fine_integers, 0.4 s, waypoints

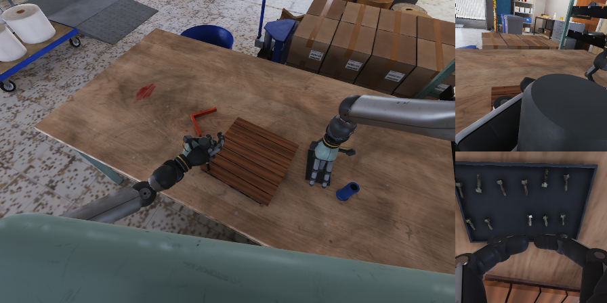R 553 -295 31, -6 0 -100, -100 5 6, 5, tips 0 -12 129, 23 102 129, 0 10 131, -23 103 129. L 530 91 190, 77 -64 2, -64 -77 4, 0, tips 0 -3 138, 23 31 54, 0 16 79, -23 34 49. Base. Camera 121 9 768, 51 7 -86, 14 -99 0
55319,-29476,3132,21399,-22483,-635,466,0,-1196,12915,2303,10238,12915,0,1040,13072,-2303,10252,12902,52994,9093,19025,17981,-6024,18132,0,0,-271,13763,2303,3135,5364,0,1625,7854,-2303,3423,4875,0,0,0

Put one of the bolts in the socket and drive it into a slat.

55251,-29576,2922,21143,-22724,-655,489,0,-1220,12927,2303,10285,12906,0,1049,13065,-2303,10175,12936,52946,9119,18703,17842,-6008,18192,0,0,-1747,13046,2303,-951,1965,0,-1119,1809,-2303,-1258,1879,-8,-25,2
